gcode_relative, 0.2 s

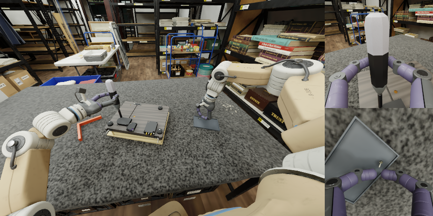R 438 -490 782, 12 2 -99, 99 -4 12, 6, tips 0 -11 130, 0 11 131. L 608 -36 979, 58 -81 -10, -81 -58 2, 25, tips 0 21 145, 0 -21 146. Base. Head -28 39. Camera 111 -42 1258, 69 -36 -63, -46 -89 0

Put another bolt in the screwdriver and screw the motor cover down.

T1 G91 G1 X0.0 Y0.0 Z0.0 A0.0 B0.0 C0.0 S5.9
T2 G91 G1 X0.0 Y0.0 Z0.0 A0.0 B0.0 C0.0 S10.1
